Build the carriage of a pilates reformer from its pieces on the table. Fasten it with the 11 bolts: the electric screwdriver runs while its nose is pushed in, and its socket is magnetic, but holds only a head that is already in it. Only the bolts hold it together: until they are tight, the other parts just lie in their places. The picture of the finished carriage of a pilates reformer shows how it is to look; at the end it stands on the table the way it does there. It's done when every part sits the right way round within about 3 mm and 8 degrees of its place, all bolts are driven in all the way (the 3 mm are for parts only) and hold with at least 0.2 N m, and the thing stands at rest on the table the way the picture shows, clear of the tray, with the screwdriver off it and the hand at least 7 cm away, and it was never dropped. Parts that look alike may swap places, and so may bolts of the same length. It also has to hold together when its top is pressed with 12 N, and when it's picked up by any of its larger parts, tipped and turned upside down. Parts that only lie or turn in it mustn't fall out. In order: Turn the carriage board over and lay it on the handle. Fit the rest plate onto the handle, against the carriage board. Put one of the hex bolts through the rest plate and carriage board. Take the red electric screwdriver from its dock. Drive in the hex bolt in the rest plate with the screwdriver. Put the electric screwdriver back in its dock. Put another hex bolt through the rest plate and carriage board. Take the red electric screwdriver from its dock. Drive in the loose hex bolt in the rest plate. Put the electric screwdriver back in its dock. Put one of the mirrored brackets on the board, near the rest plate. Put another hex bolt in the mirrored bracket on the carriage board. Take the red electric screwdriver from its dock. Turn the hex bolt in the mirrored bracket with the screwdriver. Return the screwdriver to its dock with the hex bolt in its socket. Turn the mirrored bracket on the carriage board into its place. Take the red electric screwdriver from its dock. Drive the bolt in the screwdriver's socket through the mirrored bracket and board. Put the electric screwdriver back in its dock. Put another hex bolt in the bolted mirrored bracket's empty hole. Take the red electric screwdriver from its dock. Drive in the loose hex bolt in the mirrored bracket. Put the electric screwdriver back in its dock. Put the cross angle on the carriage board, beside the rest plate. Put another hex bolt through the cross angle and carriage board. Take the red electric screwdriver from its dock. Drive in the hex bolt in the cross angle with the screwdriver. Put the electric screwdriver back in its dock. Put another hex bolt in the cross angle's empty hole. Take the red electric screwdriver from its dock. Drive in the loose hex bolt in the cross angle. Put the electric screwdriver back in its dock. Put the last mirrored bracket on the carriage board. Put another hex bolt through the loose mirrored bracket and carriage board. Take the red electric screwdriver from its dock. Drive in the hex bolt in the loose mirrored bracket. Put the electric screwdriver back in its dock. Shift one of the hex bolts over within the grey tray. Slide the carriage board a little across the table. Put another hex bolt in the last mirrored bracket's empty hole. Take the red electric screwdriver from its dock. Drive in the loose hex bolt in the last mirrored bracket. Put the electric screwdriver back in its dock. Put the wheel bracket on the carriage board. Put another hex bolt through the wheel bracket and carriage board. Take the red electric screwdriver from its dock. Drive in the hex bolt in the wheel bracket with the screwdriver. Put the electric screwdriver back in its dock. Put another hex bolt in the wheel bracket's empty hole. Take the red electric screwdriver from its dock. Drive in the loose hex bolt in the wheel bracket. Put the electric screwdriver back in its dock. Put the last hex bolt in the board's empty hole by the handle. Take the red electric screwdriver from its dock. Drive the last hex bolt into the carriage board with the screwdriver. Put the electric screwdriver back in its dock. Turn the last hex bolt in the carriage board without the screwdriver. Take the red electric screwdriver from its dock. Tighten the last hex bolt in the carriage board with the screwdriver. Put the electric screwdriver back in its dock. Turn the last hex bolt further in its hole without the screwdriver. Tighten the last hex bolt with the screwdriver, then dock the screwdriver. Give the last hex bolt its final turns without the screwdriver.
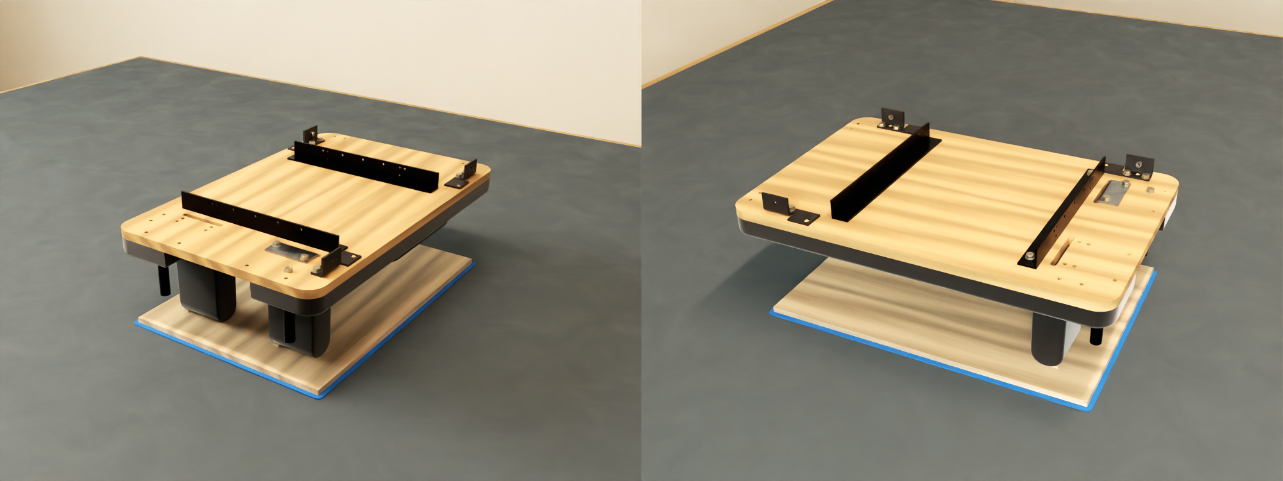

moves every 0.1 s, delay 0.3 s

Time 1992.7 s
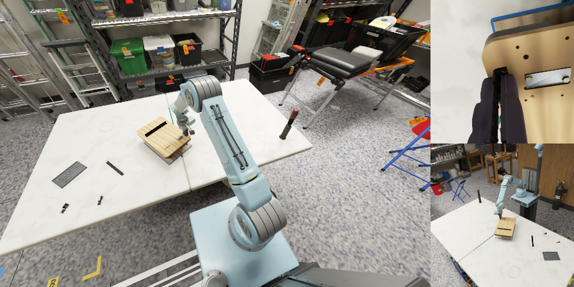C552 R457666400500600499437500423004e493563350

R501502500
R501502499
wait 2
R500502499
R500503500
R500503500500501500500
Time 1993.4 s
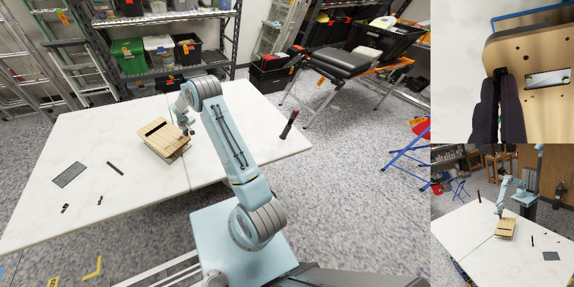C552 R457666400500600500437500422004e493562350

hold
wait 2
R500502500499500499500
hold
hold
R500502499
